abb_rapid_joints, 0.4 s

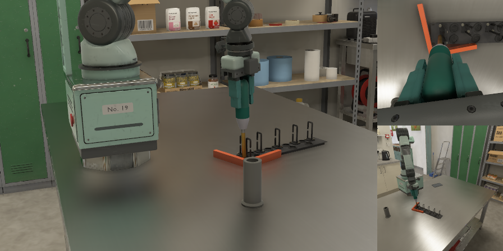R joints 32 27 6 136 5 16 36, 313 -163 168, 6 6 -100, 92 38 8, 36. Camera -203 -1332 449, 29 92 -26, 95 -31 -3
MoveAbsJ [31.5,27.2,6.5,135.6,5.1,15.5,36.5], vmax, fine, tool0;
g_MoveTo 35.9;

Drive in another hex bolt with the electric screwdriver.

MoveAbsJ [62.0,34.2,24.7,131.9,12.0,20.9,15.2], vmax, fine, tool0;
g_MoveTo 25.7;
